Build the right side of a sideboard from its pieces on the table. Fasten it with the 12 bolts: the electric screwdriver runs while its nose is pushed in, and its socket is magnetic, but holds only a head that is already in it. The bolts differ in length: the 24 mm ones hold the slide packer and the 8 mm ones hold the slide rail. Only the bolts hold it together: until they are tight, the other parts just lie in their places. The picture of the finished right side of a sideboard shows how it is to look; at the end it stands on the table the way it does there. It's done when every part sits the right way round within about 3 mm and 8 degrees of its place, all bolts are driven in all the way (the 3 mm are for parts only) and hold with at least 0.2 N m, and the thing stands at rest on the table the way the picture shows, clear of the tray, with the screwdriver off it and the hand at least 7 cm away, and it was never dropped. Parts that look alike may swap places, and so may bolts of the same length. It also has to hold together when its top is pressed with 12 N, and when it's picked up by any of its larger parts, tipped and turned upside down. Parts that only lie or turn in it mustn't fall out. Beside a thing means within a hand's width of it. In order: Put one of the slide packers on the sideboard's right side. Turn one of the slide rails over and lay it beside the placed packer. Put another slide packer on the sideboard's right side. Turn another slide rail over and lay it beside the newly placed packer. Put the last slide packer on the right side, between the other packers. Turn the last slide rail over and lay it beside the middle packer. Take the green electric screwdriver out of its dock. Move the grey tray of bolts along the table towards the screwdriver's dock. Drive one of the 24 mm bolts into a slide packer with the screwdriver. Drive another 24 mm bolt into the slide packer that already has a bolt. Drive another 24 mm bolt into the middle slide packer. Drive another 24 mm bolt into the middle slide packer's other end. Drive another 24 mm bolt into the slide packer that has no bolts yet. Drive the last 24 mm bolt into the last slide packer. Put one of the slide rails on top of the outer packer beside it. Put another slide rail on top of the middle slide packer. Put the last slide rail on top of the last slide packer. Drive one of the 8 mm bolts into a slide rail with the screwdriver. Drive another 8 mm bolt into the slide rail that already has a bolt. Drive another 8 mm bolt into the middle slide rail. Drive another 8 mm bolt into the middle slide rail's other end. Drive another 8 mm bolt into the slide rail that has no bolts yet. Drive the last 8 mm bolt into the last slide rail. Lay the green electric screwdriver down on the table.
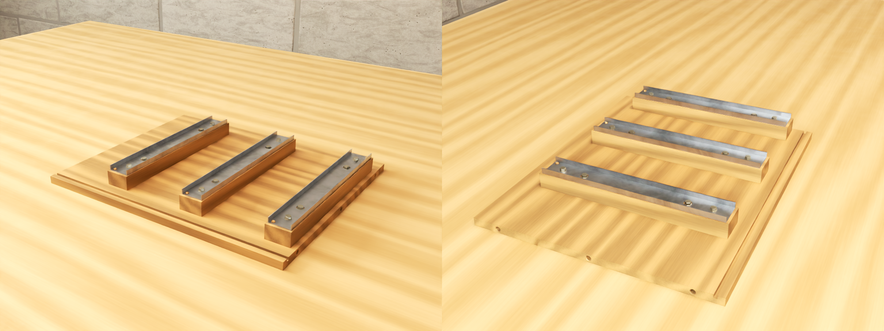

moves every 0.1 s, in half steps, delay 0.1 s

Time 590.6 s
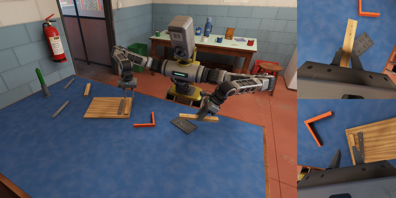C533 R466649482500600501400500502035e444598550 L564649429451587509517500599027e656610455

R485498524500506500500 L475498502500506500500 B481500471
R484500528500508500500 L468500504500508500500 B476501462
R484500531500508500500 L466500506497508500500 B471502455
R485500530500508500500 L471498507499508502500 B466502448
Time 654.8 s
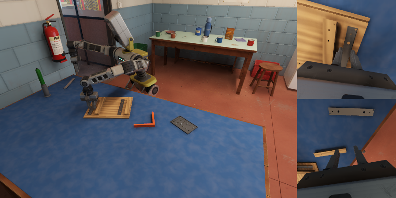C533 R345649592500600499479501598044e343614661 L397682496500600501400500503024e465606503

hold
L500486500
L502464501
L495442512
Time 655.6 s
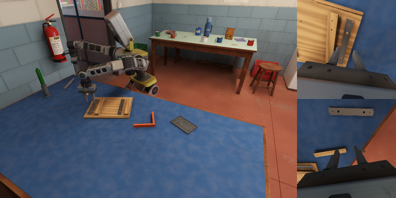C533 R345649592500600499479501598044e343614661 L394668502499600503400499501039e465600505

L458508598513492500505
L458508598512492502500
L458508598512492502500
L457510597513492500500
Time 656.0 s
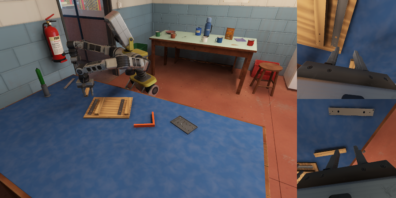C533 R345649592500600499479501598044e343614661 L384669523499599511400499494044e455599510

L457508597513492500505
L457506597510492501500
L458506596510492501500e452504541
L462506581510494501500
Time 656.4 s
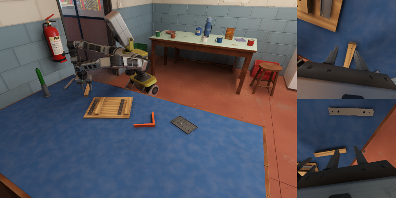C533 R345649592500600499479501598044e343614661 L375671545498598519401500488049e444601517

L471504562509496502500
L483502538506496502500
L494500516502498501504
hold
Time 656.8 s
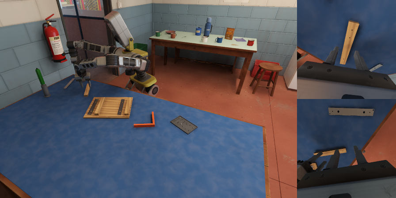C533 R345649592500600499479501598044e343615661 L369672559496597525401500484049e437602523

L498500499500500500497
hold
hold
hold
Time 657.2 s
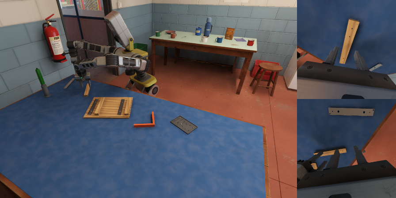C533 R345649592500600499479501598044e343615661 L368672560496597525401500484050e437603523

L501500498
hold
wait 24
L500502500500500500496
L500512500
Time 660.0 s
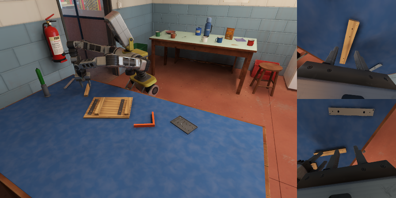C533 R345649592500600499479501598044e343615661 L368672559496597525401500484050e437602523

L497526500502500501497
L497536500
L498538499
L500536500
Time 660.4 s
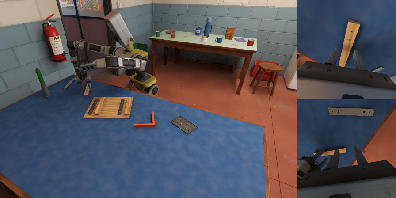C533 R345649592500600499479501598044e343615661 L368678559496597526401500484044e437605523

L500530500
L500518500
hold
hold
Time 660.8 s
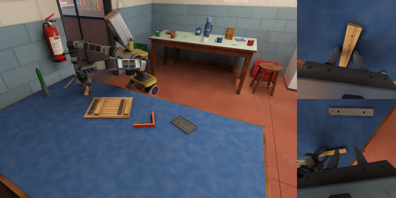C533 R345649592500600499479501598044e343615661 L368683559495597526401500484044e435608522

L500500500500500500491
hold
hold
hold
L500500500500500500465
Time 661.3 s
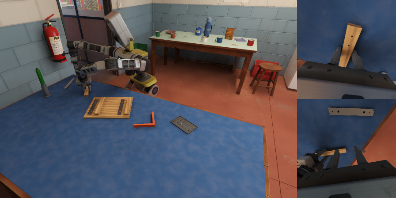C533 R345649592500600499479501598044e343615661 L368683559495597526401500484035e435608522

hold
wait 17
L500496500
L500476500
L503454497
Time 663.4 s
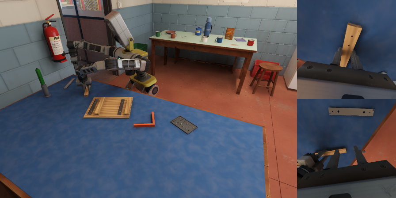C533 R345649592500600499479501598044e343615661 L368683559495597526401500484027e435608522

L516438485
L534436469501502498500
L554458449501506498500
L570488433500506500500
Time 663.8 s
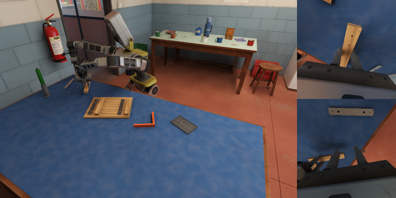C533 R345649592500600499479501598044e343615661 L372671556496597526401500485027e441602520

L575500427500506500500
L577500429500506500500
L577500429500506500500
L577502429501506498500e578500467
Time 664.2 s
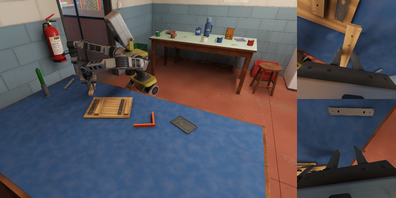C533 R345649592501600499479501598044e343615661 L388669541496596526401499489027e458600508

L575502430500506497500
L575500430498508499500
L577500429500508500500
L575500427500506500500
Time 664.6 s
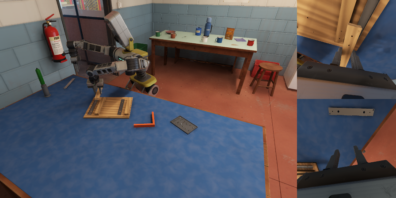C533 R345649592501600499479501598044e343615661 L405669525498596526400499494027e476601501

L574500429498506499500
L574500429498506499500
L577500429500506500500
L574500432500506500500e564514502
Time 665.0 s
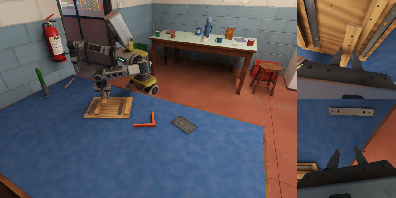C533 R345649592501600499479501598044e343615661 L421669509499597526400499499027e493605499

L560500446
L542500460500504497500
L523500480
L507500495
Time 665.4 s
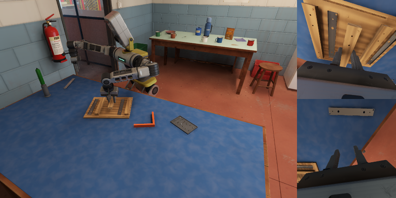C533 R345649592500600499479501598044e343615661 L435669497500596527400499503027e504609499

L500500500
hold
hold
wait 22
L500508500
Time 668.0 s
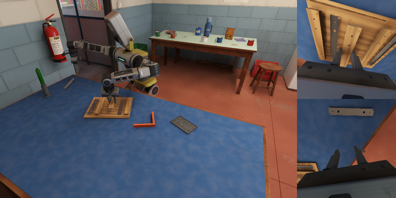C533 R345649592500600499479501598044e343615661 L435669496501596526400500503027e505609499

L498522499
L498536499500498500500
L498542499e500522494
L500540500
